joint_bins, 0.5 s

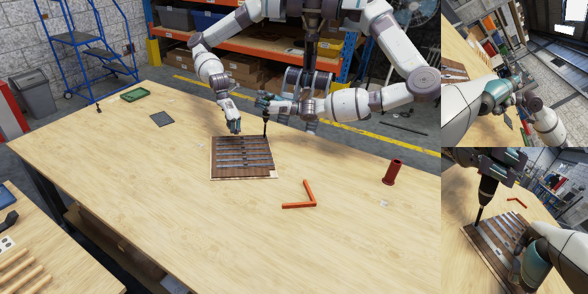R joints 37 58 -46 118 55 -50 -4, 541 -199 60, 1 0 -100, 65 76 1, 1, tips 24 43 133, 27 74 135, 9 54 92. L joints 73 44 -109 118 -99 -32 -120, 429 -123 220, -29 -95 10, -96 29 -1, 0, tips 85 -116 98, 31 -60 100, 7 -54 93. Torso joints 524. Base. Camera 1591 313 844, -70 -39 -60, -47 88 -3

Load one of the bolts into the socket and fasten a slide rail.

128 128 128 128 128 128 128 1 128 128 128 128 128 128 128 128 128 128 129 128 129 129 129 128 0 128 128 128 128 128 128 128 128 128 128 128 128 128
